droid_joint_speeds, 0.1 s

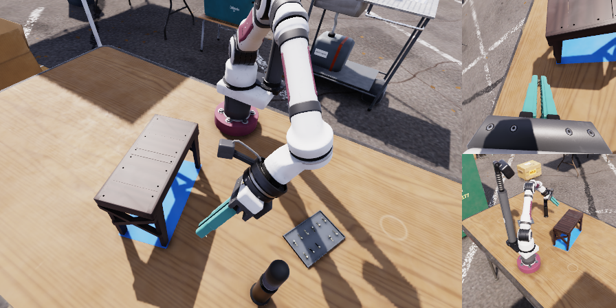R joints -37 42 76 -66 74 -59, 500 188 200, 48 -44 -76, -88 -24 -41, 6. Camera 645 293 619, -59 -28 -76, -49 87 7

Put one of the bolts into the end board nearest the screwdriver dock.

[0.25, -0.06, 0.14, -0.66, 0.26, -0.34, 0.96]
